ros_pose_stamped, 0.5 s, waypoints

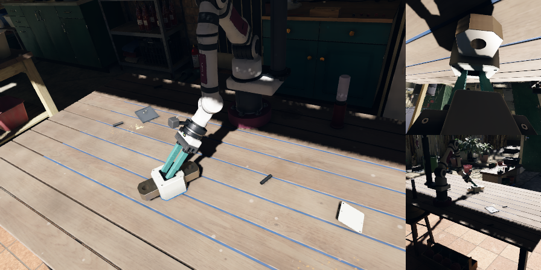R 446 -53 64, 63 -35 -70, 48 88 0, 26. Camera 872 454 650, -63 -51 -59, -54 83 -14
pose: {position: {x: 0.4461, y: -0.0527, z: 0.0644}, orientation: {x: 0.230, y: 0.893, z: -0.097, w: 0.375}}
gripper: {position: 0.0258}

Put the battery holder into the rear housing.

pose: {position: {x: 0.4461, y: -0.0527, z: 0.0644}, orientation: {x: 0.229, y: 0.893, z: -0.097, w: 0.374}}
gripper: {position: 0.0158}
